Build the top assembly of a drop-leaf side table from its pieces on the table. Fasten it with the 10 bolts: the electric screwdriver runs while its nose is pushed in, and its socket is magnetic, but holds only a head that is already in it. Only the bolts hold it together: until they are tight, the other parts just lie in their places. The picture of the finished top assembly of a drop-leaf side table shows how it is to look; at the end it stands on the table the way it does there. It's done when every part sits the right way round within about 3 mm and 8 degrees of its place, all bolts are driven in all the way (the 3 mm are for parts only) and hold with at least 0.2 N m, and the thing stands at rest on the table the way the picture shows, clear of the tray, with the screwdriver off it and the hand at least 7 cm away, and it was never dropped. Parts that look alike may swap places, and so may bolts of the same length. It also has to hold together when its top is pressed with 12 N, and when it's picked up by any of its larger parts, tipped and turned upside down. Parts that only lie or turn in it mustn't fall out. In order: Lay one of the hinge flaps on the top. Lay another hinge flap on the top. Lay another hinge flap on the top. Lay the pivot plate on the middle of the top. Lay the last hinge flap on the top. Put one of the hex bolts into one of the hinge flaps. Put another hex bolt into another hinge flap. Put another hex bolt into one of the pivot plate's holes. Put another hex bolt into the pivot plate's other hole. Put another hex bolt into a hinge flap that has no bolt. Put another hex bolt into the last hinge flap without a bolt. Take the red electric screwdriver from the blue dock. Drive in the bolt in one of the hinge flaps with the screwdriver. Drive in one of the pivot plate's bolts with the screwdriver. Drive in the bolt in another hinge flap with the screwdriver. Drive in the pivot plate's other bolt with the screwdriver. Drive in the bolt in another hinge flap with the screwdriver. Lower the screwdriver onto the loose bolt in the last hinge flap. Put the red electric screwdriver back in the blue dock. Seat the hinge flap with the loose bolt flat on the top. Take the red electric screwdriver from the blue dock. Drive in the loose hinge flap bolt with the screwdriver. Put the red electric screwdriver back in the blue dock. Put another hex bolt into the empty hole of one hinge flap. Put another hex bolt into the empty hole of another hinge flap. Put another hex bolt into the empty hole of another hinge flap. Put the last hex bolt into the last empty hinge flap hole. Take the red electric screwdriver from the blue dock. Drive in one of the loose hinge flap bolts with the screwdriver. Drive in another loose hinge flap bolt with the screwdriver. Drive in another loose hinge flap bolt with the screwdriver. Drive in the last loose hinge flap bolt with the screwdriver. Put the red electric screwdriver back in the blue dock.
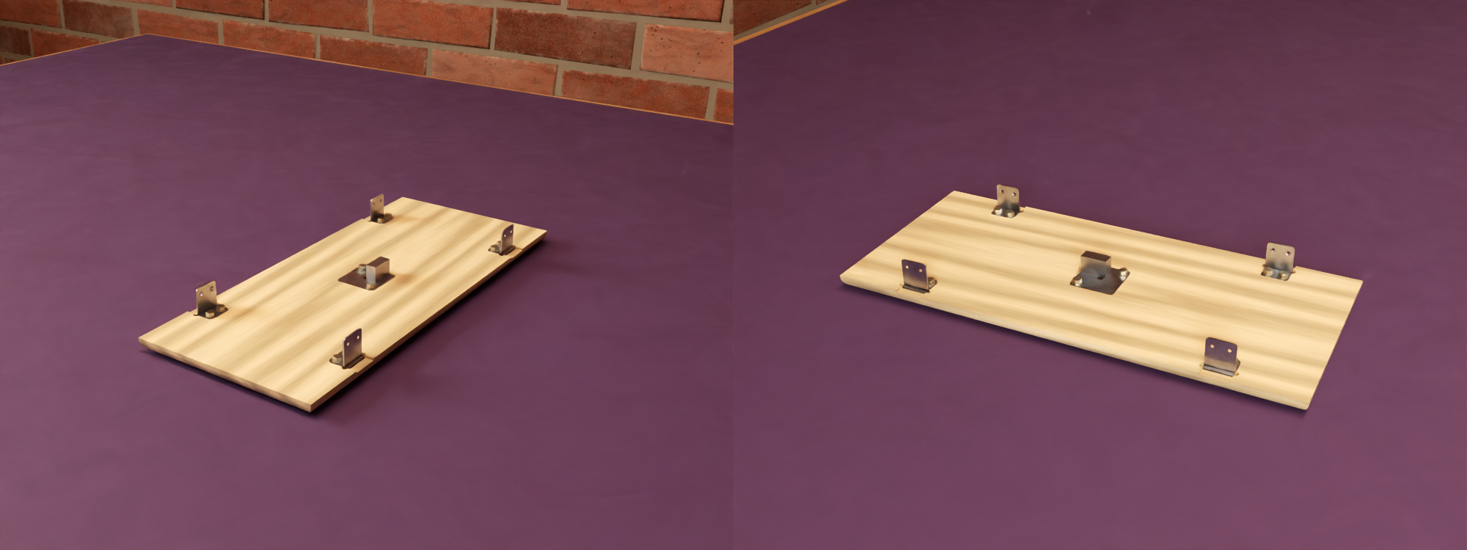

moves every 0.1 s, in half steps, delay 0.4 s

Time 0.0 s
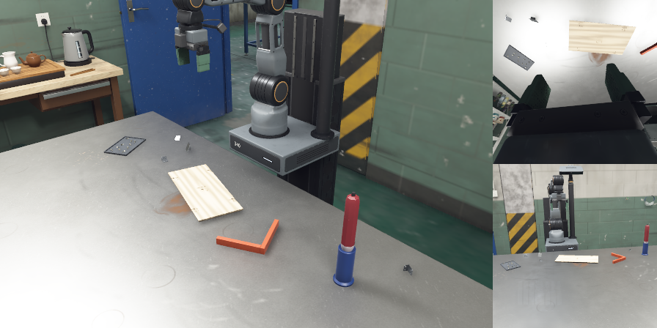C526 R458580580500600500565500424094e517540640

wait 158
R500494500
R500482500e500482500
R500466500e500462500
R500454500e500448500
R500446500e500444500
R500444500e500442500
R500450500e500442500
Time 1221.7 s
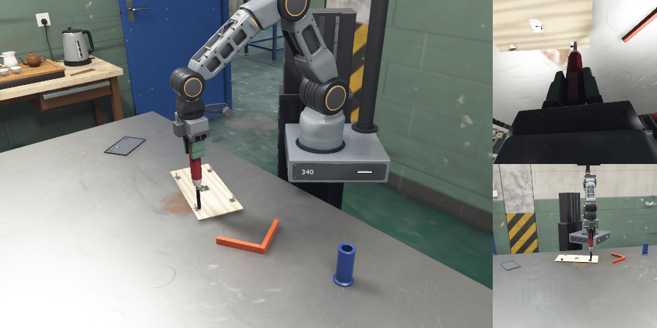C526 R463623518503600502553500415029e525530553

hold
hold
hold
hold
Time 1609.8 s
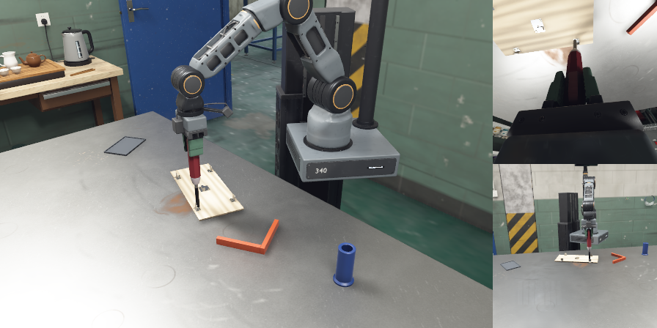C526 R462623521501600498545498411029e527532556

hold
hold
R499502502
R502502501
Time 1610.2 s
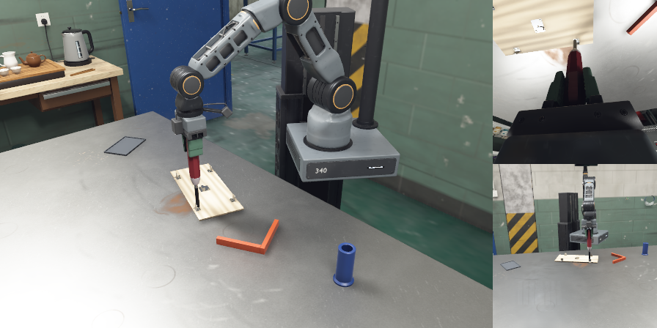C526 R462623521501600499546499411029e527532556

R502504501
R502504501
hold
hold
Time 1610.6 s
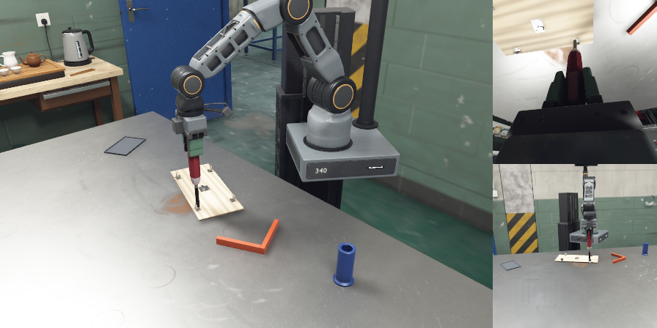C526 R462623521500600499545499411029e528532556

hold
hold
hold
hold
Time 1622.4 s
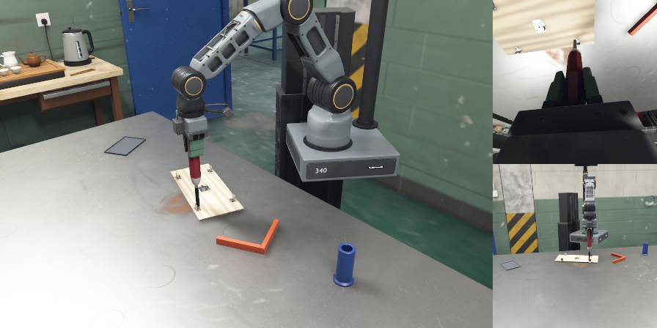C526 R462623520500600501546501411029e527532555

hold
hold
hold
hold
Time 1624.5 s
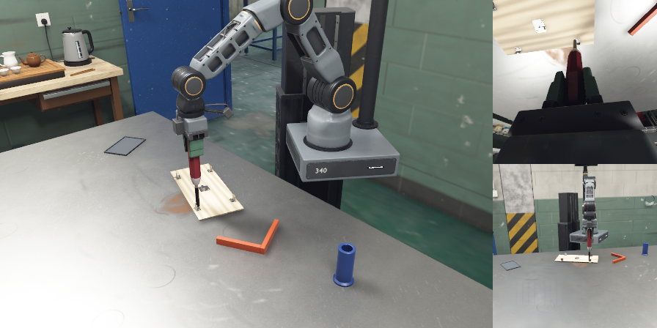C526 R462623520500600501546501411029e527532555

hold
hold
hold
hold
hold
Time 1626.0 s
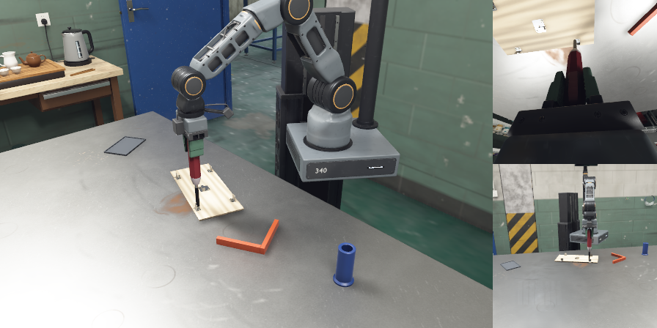C526 R462623520500600501546501411029e527532555

hold
hold
hold
hold
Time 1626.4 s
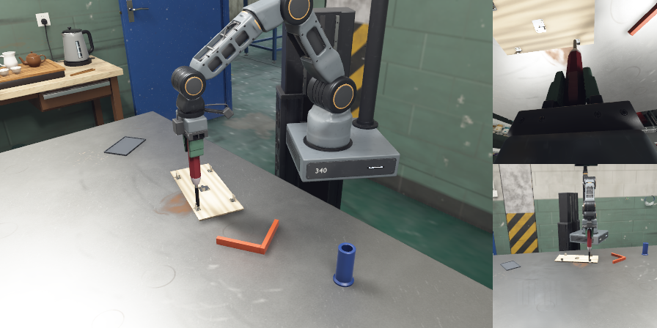C526 R462623520500600501546501411029e527532555

hold
hold
hold
hold
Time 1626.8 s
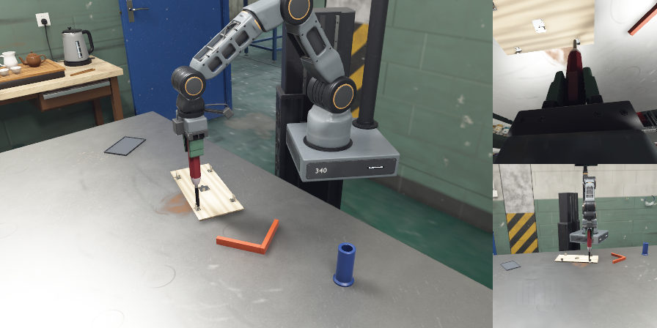C526 R462623520500600501546501411029e527532555

hold
hold
hold
hold
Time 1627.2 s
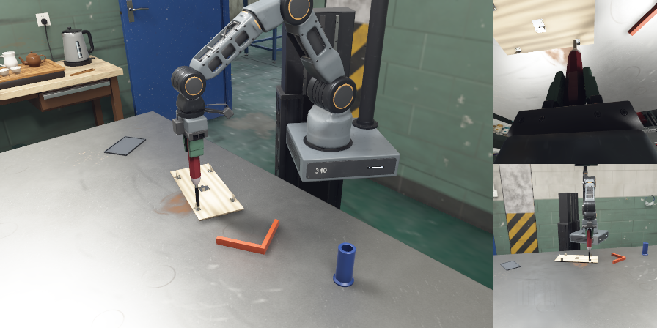C526 R462623520500600501546501411029e527532555

hold
hold
hold
hold
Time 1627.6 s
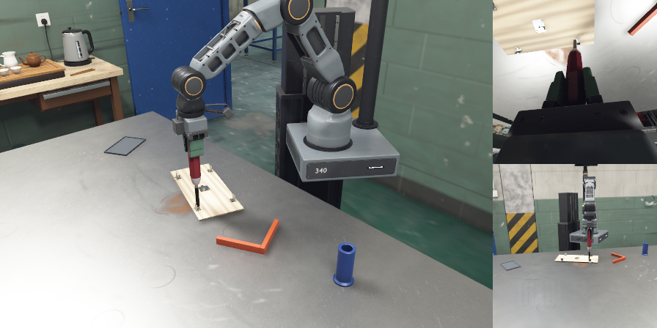C526 R462623520500600501546501411029e527532555

hold
hold
hold
hold
hold
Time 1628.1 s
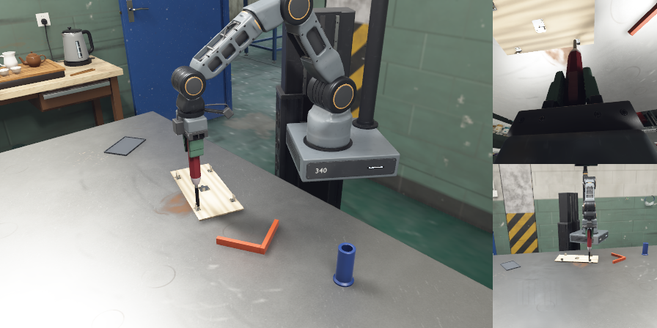C526 R462623520500600501546501411029e527532555

hold
hold
hold
hold
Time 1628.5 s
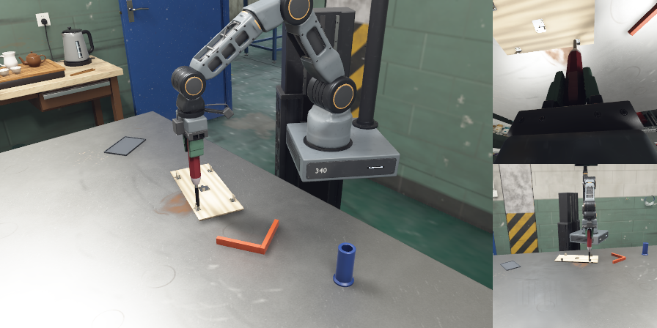C526 R462623520500600501546501411029e527532555

hold
hold
hold
hold
hold
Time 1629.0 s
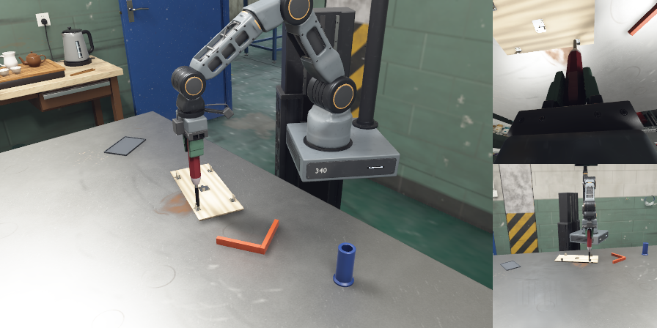C526 R462623520500600501546501411029e527532555

hold
hold
hold
hold
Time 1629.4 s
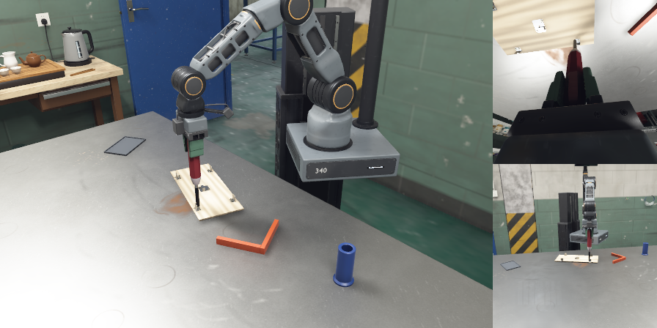C526 R462623520500600501546501411029e527532555

hold
hold
hold
hold
hold
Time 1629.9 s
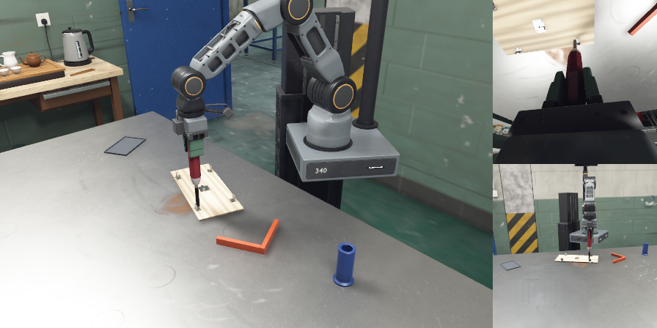C526 R462623520500600501546501411029e527532555

hold
hold
hold
hold
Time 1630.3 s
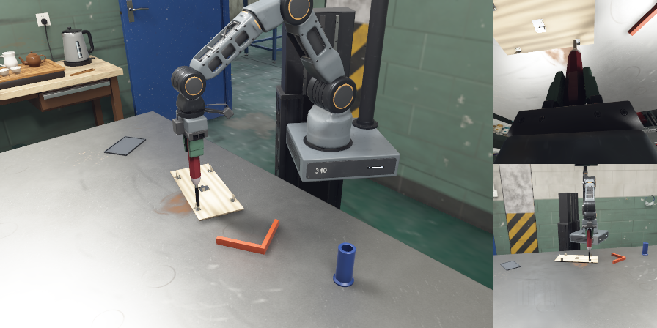C526 R462623520500600501546501411029e527532555

hold
hold
hold
hold
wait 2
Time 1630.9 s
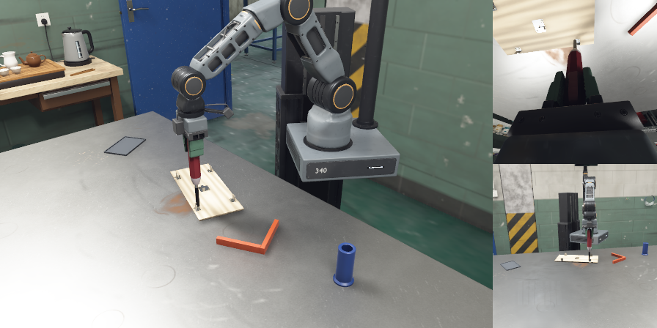C526 R462623520500600501546501411029e527532555

hold
hold
hold
hold
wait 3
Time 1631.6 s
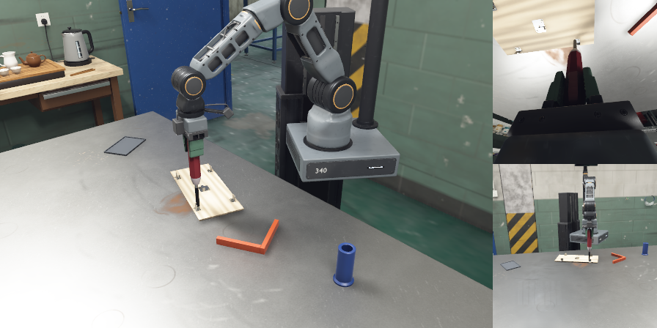C526 R462623520500600501546501411029e527532555

R500502500
R498500499
R498498499
R500496500
R501488498
R501480498
R500472497
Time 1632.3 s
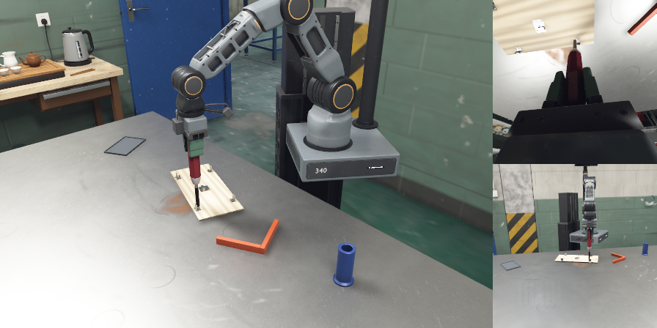C526 R462623520500600501546501411029e527533555

R497472503
R492478512
R490486518
R491494513
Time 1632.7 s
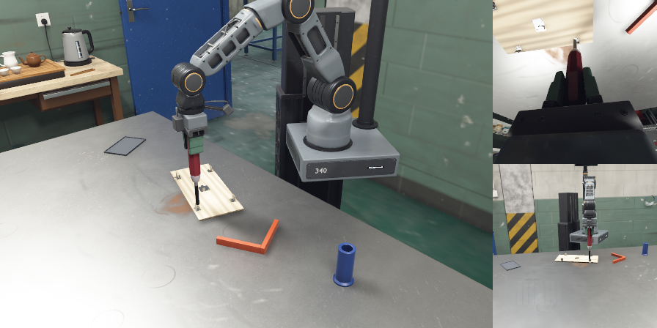C526 R462620520500600500546500411029e529532556

R493496508
R497498503
hold
hold
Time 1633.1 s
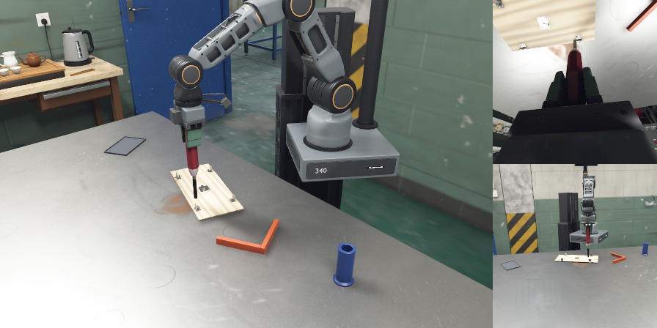C526 R461617522500600500546500411029e529531557

R500498500
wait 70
R501500498
R504502495
R508508491
R512512486
R509516489
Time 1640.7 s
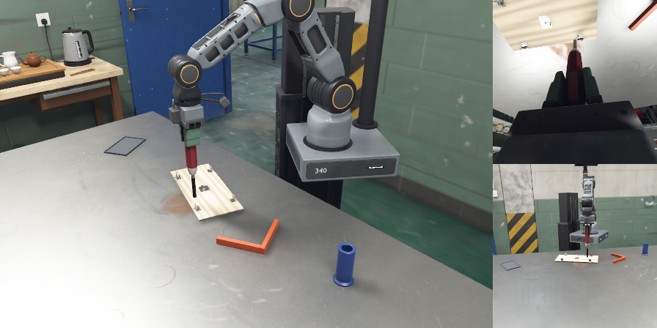C526 R460617523500600500545500411029e529531558

R504518495
R500514500
R499508502
hold
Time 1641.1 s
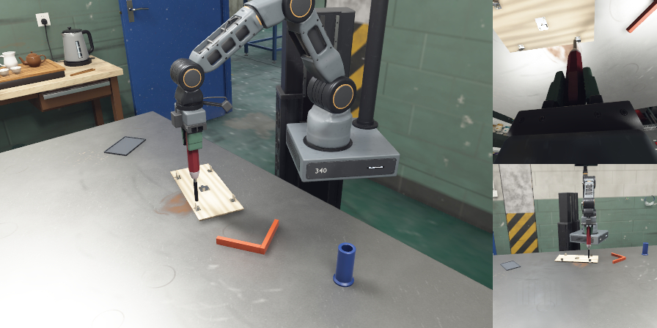C526 R462620521499600500546500411029e529531556

hold
R500498500
hold
hold
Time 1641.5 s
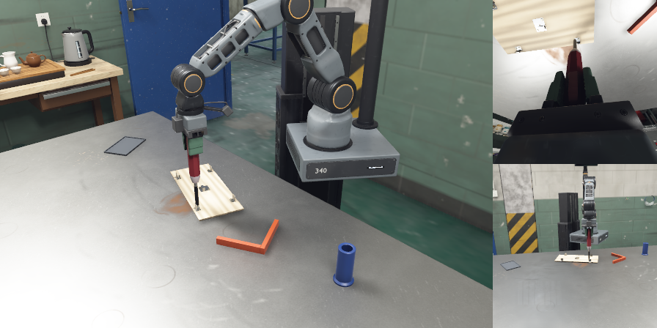C526 R462622521500600500546500411029e528532556

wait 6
R501498498
hold
R503500500
hold
R502502501
R500502500
R500502500
R500502500
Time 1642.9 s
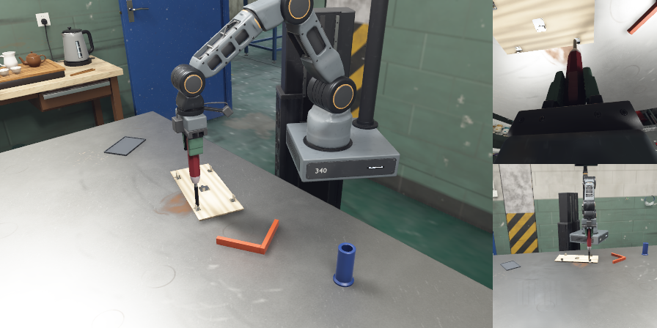C526 R462622521500600500546500411029e528532556

R500498500
hold
hold
hold
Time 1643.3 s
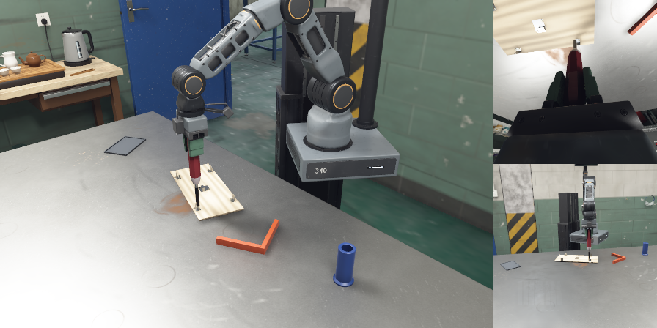C526 R462623521500600500546500411029e528532556

hold
hold
hold
hold
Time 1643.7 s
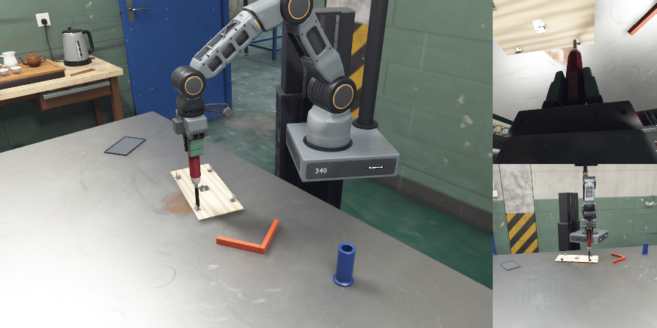C526 R462623521500600500546500411029e528532556

hold
hold
hold
hold
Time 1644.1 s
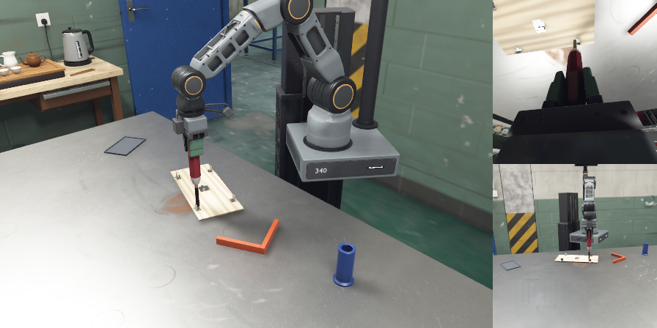C526 R462623521500600500546500411029e528532556

hold
hold
R501498498
R501500498
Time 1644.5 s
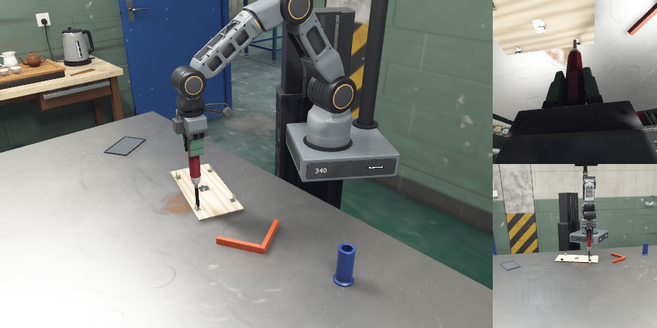C526 R462623521500600500546500411029e528532556

hold
R502500501
R499498502
R497498500
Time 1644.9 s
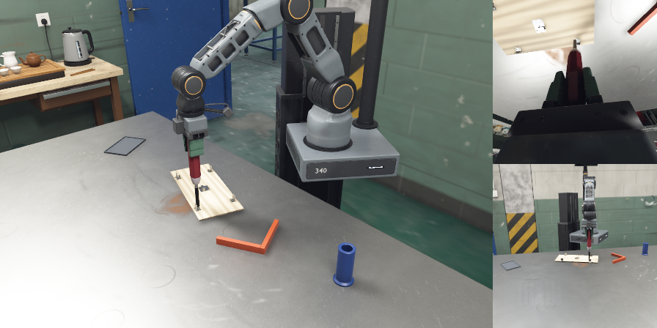C526 R462623521500600500546500411029e528532556

R498498499
R500498497
R501498496
hold
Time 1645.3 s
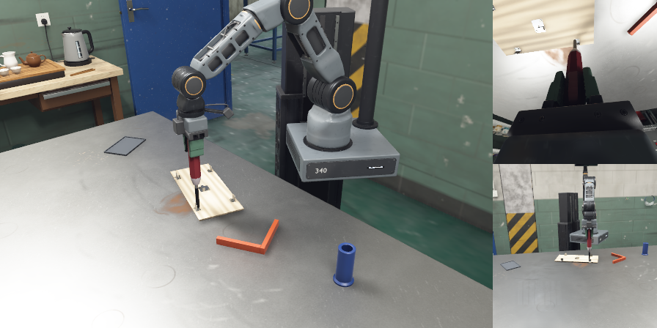C526 R462623521500600500546500411029e527532556

R504496498
R506496500
R506498502
R503498505
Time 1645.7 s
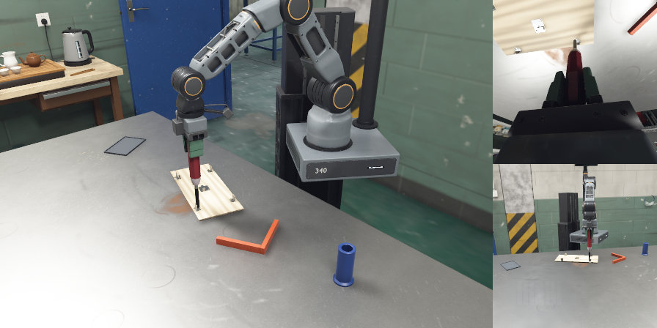C526 R462623520500600501545501411029e527533555

R500498506
hold
R498500499
R498498496
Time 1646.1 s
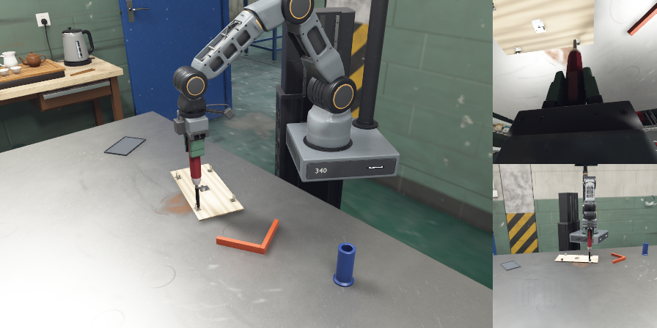C526 R463623520499600500546501411029e528532556

hold
R500498500
hold
hold
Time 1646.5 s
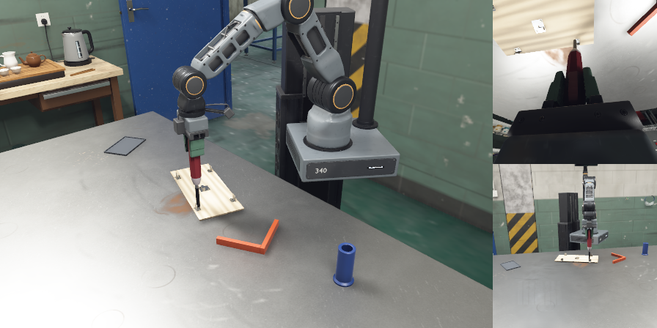C526 R463623521499600500545500411029e528532556

R500500500
hold
R502500501
hold
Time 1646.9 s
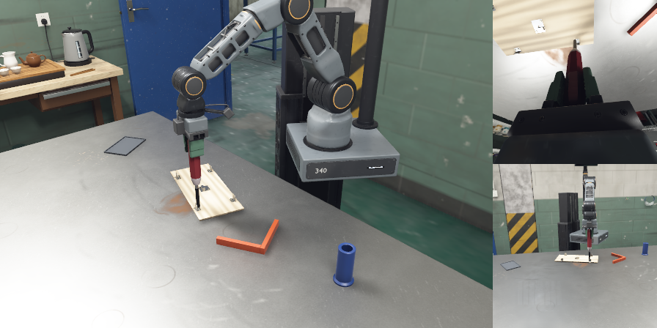C526 R463623520500600500546500411029e528532556

hold
hold
hold
hold
